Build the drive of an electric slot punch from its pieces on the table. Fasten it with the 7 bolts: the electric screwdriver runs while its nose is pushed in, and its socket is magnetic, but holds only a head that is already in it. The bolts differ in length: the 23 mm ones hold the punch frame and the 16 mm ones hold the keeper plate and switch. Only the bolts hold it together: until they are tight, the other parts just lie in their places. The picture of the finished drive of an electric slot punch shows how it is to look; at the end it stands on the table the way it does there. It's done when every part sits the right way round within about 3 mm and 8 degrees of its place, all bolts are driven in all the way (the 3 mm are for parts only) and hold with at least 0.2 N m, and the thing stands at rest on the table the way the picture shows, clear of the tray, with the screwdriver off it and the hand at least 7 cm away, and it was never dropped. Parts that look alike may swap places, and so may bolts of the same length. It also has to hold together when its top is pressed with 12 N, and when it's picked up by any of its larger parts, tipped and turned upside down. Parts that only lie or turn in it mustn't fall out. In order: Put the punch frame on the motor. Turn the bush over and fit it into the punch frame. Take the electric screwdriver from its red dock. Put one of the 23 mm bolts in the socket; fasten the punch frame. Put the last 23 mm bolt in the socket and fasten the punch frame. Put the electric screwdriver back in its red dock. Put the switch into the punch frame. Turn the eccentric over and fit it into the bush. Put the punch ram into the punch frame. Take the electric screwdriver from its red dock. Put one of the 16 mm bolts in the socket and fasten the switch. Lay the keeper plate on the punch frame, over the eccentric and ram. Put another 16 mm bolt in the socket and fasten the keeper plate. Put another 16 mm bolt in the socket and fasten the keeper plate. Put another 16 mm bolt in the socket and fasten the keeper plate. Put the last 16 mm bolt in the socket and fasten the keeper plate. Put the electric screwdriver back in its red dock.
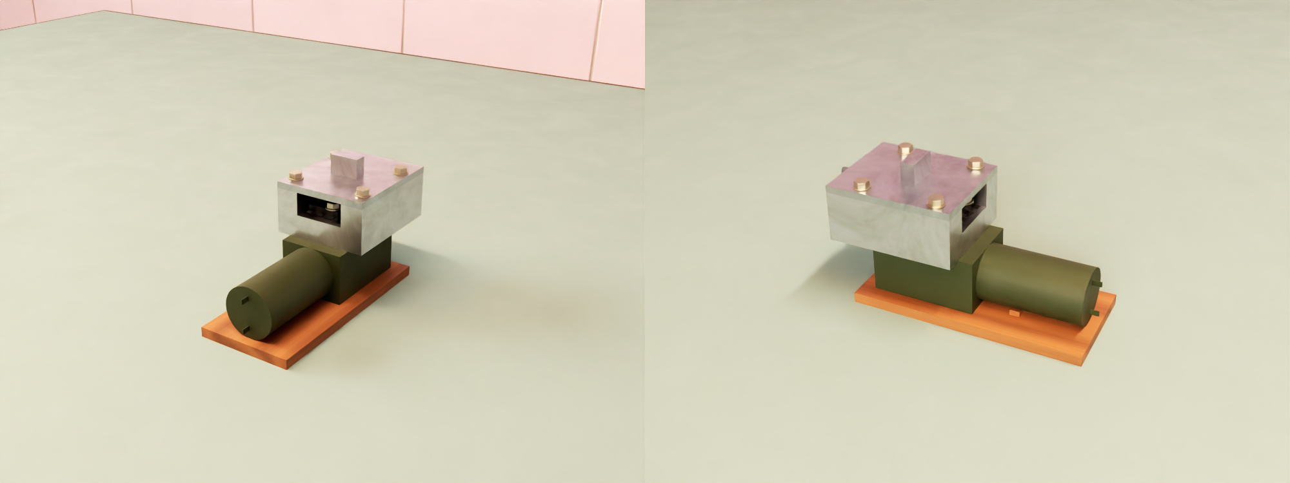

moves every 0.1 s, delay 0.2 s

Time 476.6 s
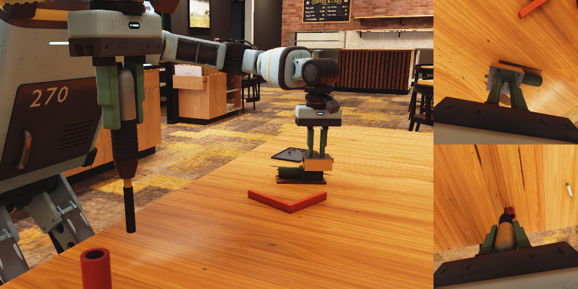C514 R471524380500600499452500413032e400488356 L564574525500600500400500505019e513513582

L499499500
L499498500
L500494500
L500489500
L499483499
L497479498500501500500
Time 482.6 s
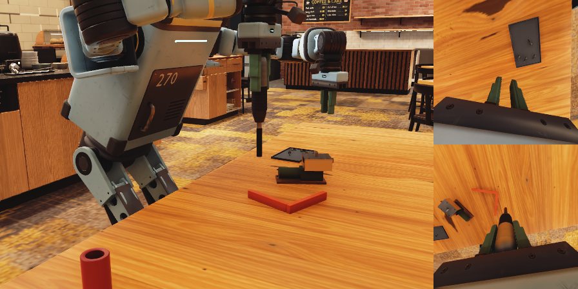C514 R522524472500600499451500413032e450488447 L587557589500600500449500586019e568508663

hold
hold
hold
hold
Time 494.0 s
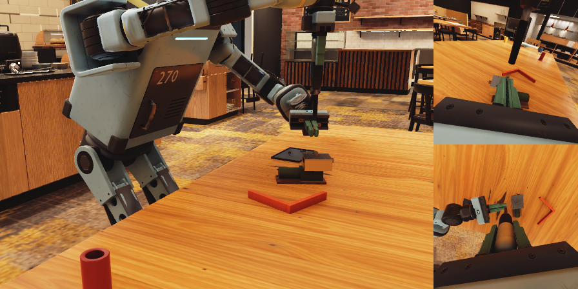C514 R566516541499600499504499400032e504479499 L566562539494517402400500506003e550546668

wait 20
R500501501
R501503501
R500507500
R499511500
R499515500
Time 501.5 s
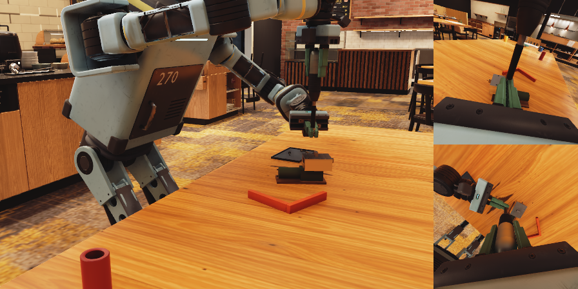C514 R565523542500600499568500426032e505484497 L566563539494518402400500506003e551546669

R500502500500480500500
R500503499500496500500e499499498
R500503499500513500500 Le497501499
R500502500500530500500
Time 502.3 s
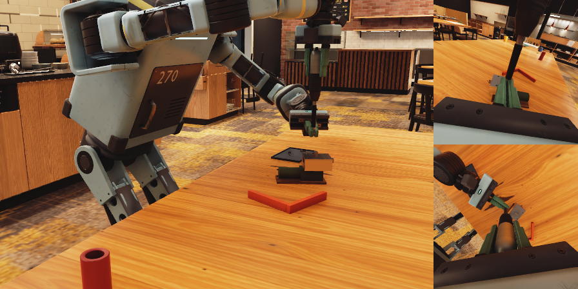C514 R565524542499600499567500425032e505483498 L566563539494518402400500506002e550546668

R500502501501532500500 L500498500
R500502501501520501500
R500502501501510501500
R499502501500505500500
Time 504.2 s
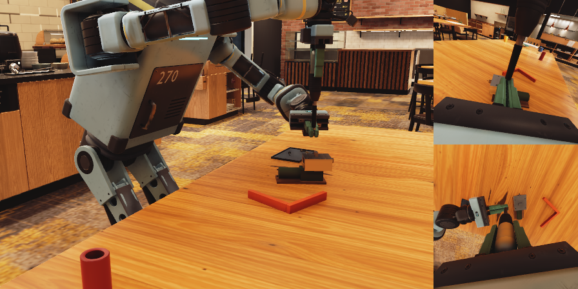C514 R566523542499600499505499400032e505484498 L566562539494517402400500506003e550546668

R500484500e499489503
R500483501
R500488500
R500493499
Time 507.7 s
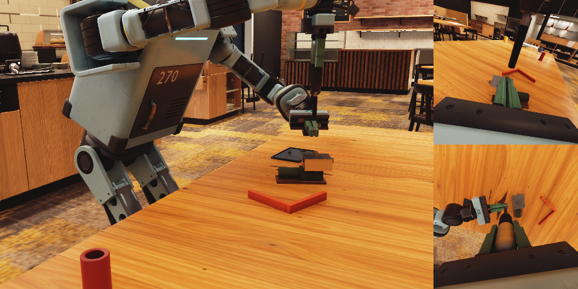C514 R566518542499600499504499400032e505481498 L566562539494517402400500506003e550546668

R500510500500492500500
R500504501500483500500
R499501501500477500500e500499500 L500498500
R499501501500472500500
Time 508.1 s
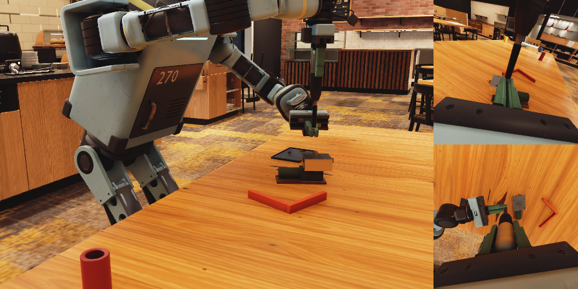C514 R566523541499600499513499401032e505484498 L566563539494517402400500506003e550546668

R499501499500469500500
R500501498500468500500
R501502498500468500500
R501502500500467500500e500499501
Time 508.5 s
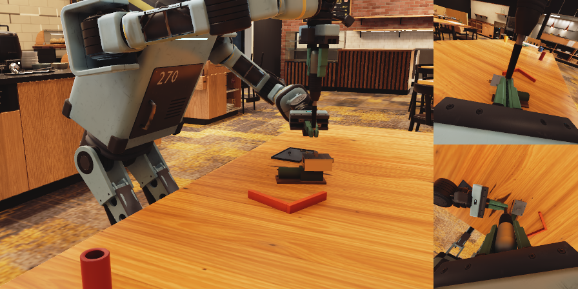C514 R566523541499600499549500413032e505484497 L566563539494518402400500506003e550546668

R501502501500469500500 Le499501500
R500501501500474500500
hold
R500501500500503499500
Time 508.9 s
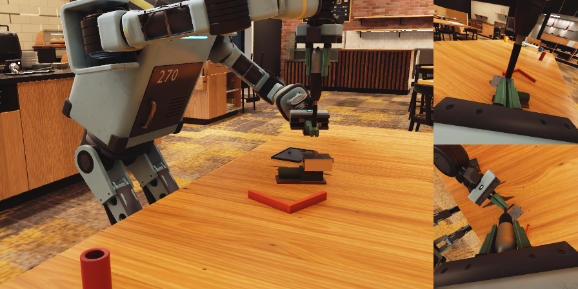C514 R566524541499600499587500450032e505485498 L566563539494518402400500506003e550546668

R500503500500521500500e499499498
R500503500500535500500 Le499501500
R500502500500544500500
R500500500500547500500
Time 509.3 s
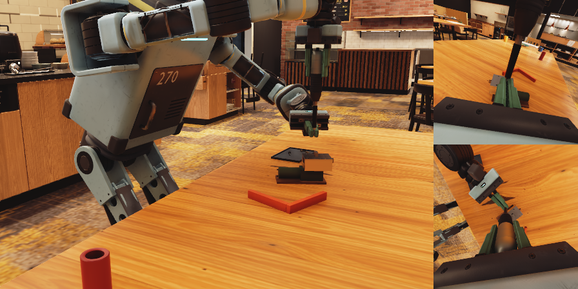C514 R566524541500600499583500444032e505484497 L566563539494518402400500506003e551546669

R499507500501544501500
R499502501501538500500
R499502501501527500500
R500503501501515500500
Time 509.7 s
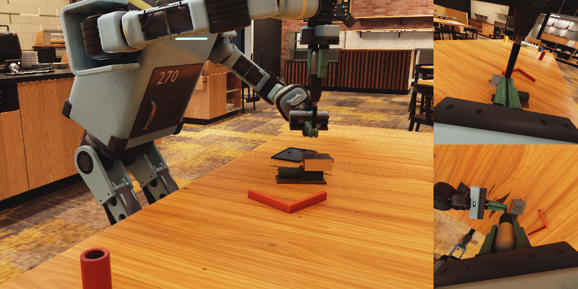C514 R566524541499600499525499403032e505483497 L566563539494518402400500506003e550546668

R500503500500507500500
R500503500500503500500
hold
hold
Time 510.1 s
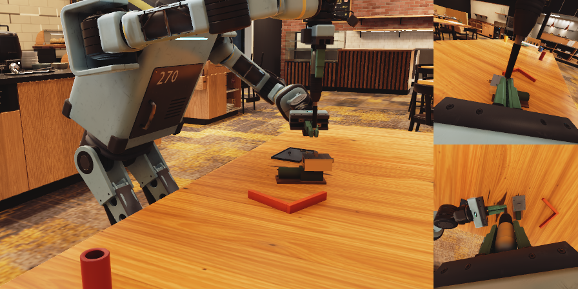C514 R566524541499600499505499400032e505483497 L566563539494518402400500506003e550546668

hold
hold
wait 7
R500501502
R499500502
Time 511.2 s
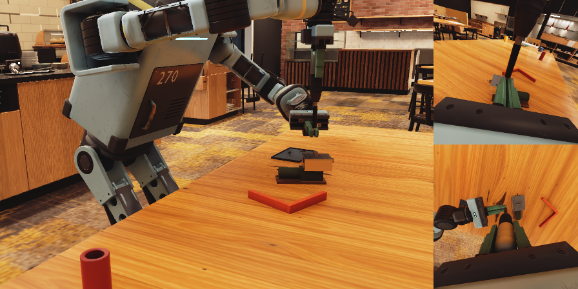C514 R566524541499600499504499400032e505483497 L566563539494518402400500506003e550546668

R500500503501499501500
R500500504502495501500
R500500504502487500500
R499501503502480500500
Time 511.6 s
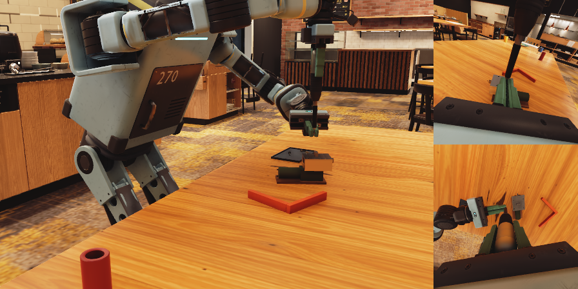C514 R566523541499600498507498400032e505483498 L566562540494517402400500506003e550546669

R498501502502476501500
R498502502502473501500
R498502501503471501500
R499502501503469501500e499502497
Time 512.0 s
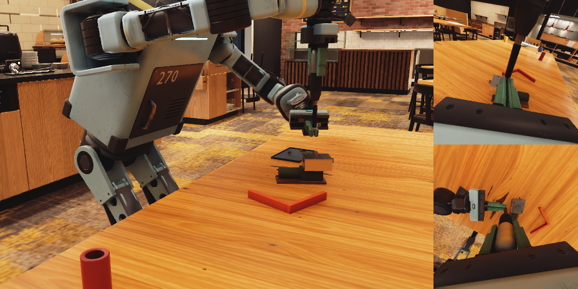C514 R566523541500600497541497409032e505483498 L566562540494517402400500506003e550546669

R500502501502467501500
R501502502501466501500
R500503502502468501500
R500502502502476501500
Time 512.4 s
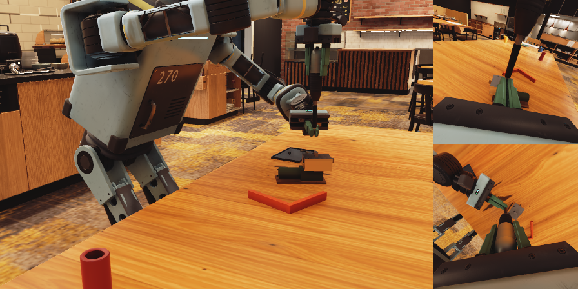C514 R566523541500600497579498439032e505484498 L566562540494517402400500506003e550546669

R499502502502493500500
R499503502502510500500
R500502501502526500500e499500498
R500502502502538500500
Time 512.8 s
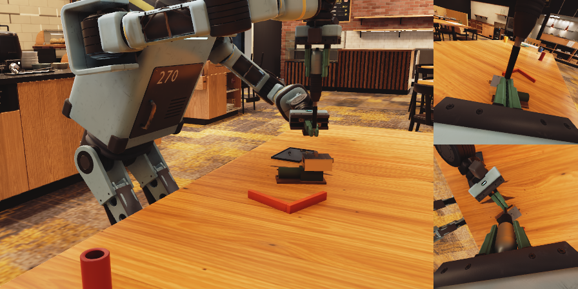C514 R566524541500600497588498452032e505484498 L566562540494517402400500506003e550546669

R500501502502546500500
R500501502502546500500e500499499
R500501502502541500500
R499501502502533500500
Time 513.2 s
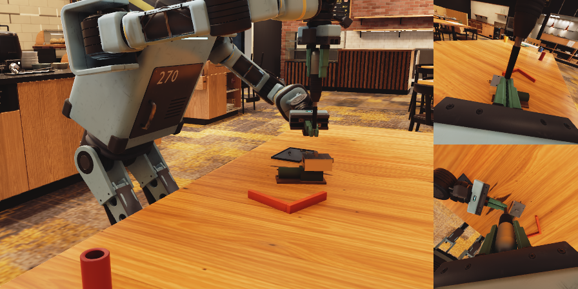C514 R566524541499600498540498408032e505484498 L566562540494517402400500506003e551546669

R500499502502521500500
R500501502502512500500
hold
hold
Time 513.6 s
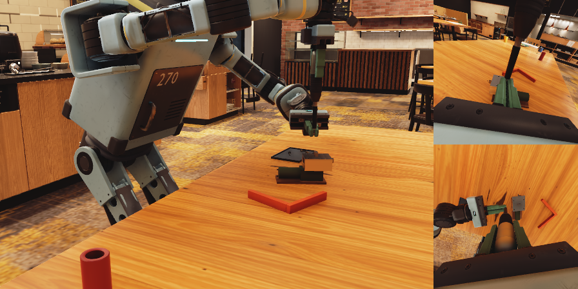C514 R566524541499600498505498400032e505483498 L566562540494517402400500506003e551546669

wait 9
R499500501
R499498501
R500493502
R500488502
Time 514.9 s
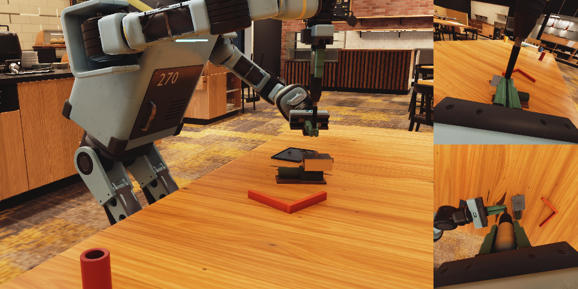C514 R566523541499600498504498400032e505483498 L566562540494517402400500506003e551546669

R500483502
R501482501
R501488499
R500493500
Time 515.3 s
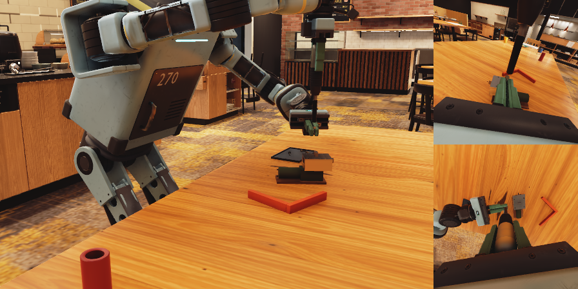C514 R566518542499600500504500400032e505482499 L566562539494517402400500506003e551546669

R500496500
hold
hold
hold
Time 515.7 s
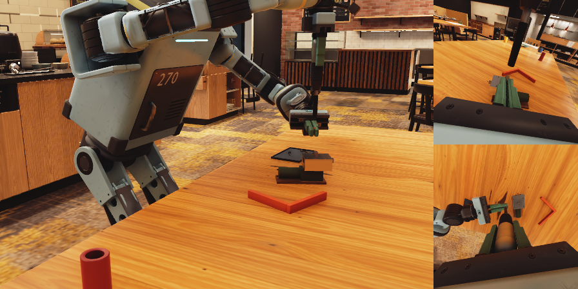C514 R566516542499600500504500400032e505480499 L566562539494517402400500506003e551546669

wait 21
R500500500
R499503499
R499508499
R499511499
R499513499
R499513498500498500500
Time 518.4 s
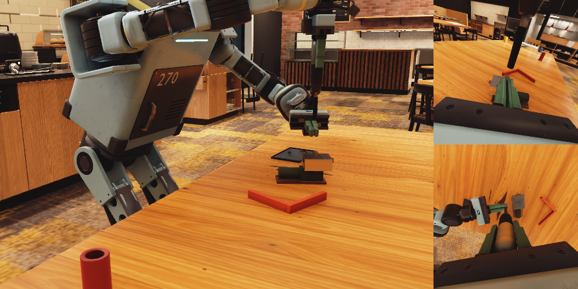C514 R566519541499600500504500400032e505482498 L566562539494517402400500506003e551546669

R500508499500490500500
R500502501500481500500
R499500502500475500500e500499501
R498501501500471500500
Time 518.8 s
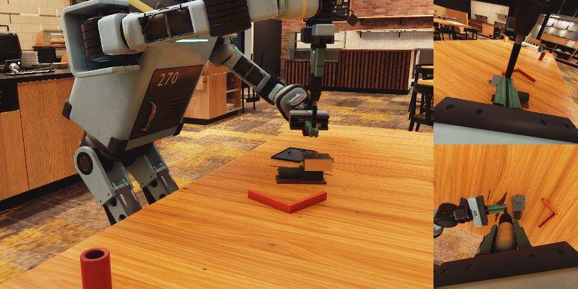C514 R566523541499600499515500401032e505484497 L566562539494517402400500506003e551546669

R499501499500468500500
R500503499500467501500
R501501500500467500500
R501501501500468500500e500499500
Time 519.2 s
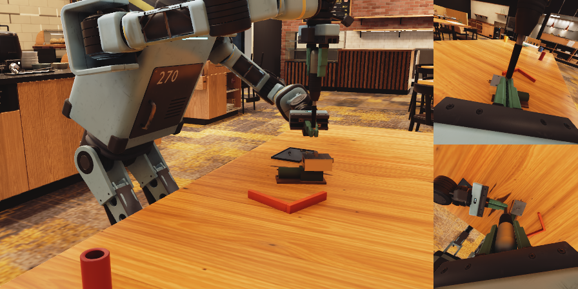C514 R565523541499600499557500418032e505485497 L566563539494518402400500506003e550546668

R501501501500471500500
R500501501500477500500
R500500500500491499500
R500503499501507499500
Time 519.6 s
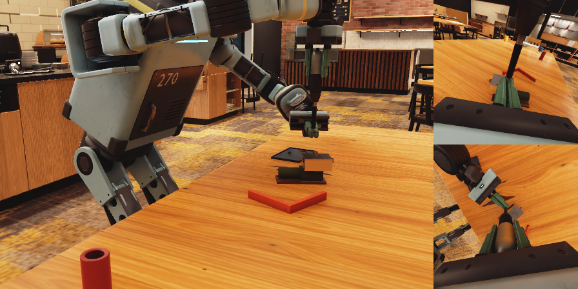C514 R566524541498600498585500448032e505485498 L566563540494518402400500506003e552546669

R500503499501524500500
R500502500500537500500e500499500
R500502501500545500500
R500502500500547500500
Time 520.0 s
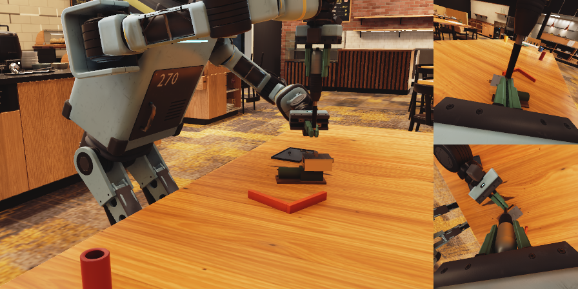C514 R566523541499600499577500436032e505485497 L566563539494518402400500506003e552546669

R499502500500543500500e499499499
R499502500501537501500
R499502500501525501500 L500498500499500500500
R499504499500514501500
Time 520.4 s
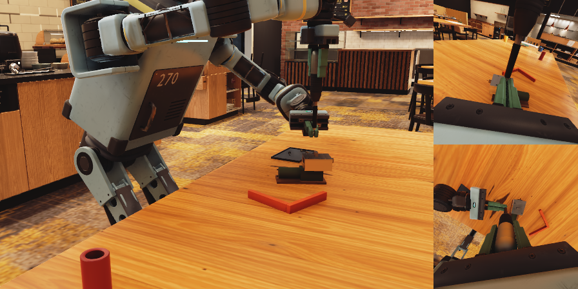C514 R566523541500600499523499403032e505484497 L566562539494518402400500506003e551546668

R500502500500507500500
hold
hold
R499502500
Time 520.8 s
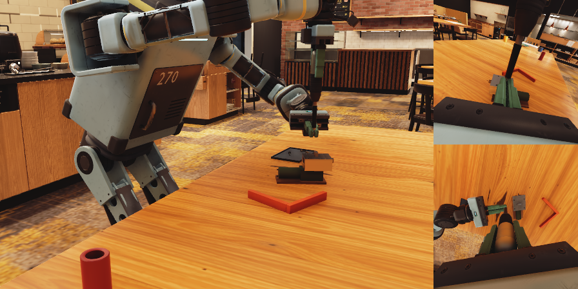C514 R566524541499600500505500400032e505484497 L566563539494517402400500506003e551546668

hold
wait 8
R500501499
R500500500500500501500
R501500501500499501500
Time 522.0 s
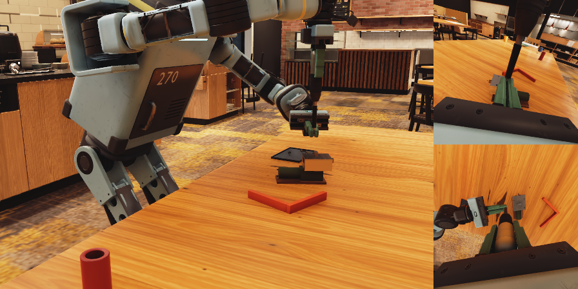C514 R566523541499600500505500400032e505484497 L566563540494518402400500506003e551546669

R501500502500494500500
R501501502500486500500
R500501501500478500500
R499502500500472500500e499500498
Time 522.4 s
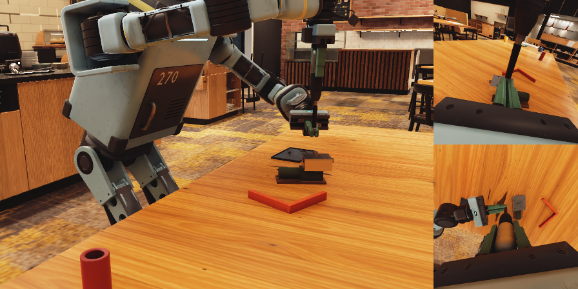C514 R566523541499600500512500401032e505484498 L566562540494517402400500506003e551546669

R498502500500469500500
R499501499500468500500
R500500500500468500500
R501502501500468500500
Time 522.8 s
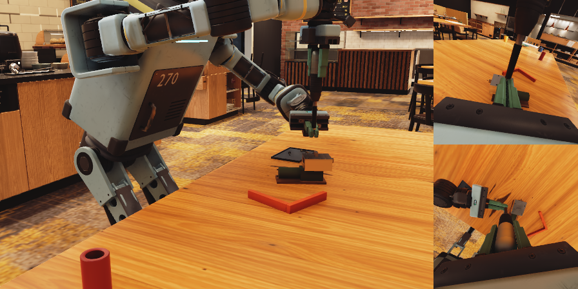C514 R566523541499600499553500415032e505484498 L566562539494517402400500506003e552546669

R501502502500470500500e500500500
R500502502501474500500 Le498501499
R499501501501483499500
R500500500500498499500
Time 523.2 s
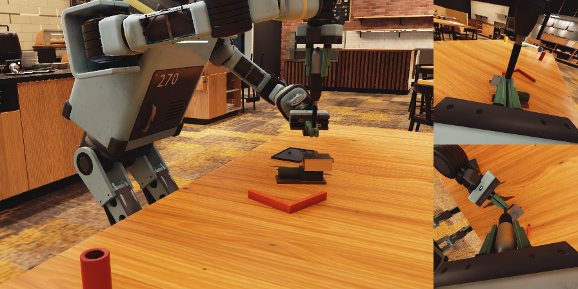C514 R566523542499600498583500444032e506485498 L566563539494517402400500506003e552547669

R499507499500516501500
R500503499500531500500
R500502499501541500500 L500498500
R500502499501547500500
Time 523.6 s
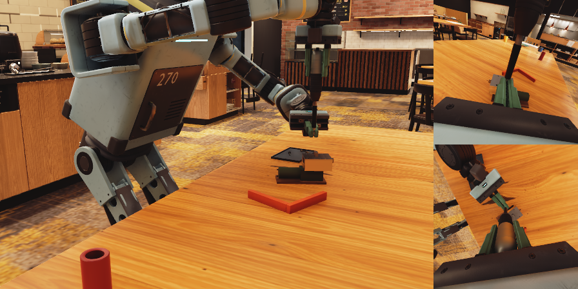C514 R566524542499600498585500448032e505484498 L566563539494517402400500506003e551546669

R500503499500546500500
R499503499500541501500
R499502500500531501500
R499502500500520501500
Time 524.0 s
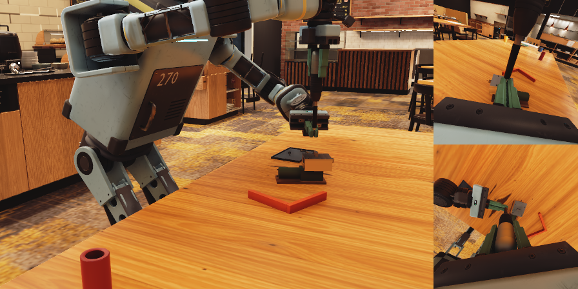C514 R566524541499600499530500405032e505485497 L566563539494518402400500506002e551546669

R499502500500511501500
hold
hold
R500502500500501500500
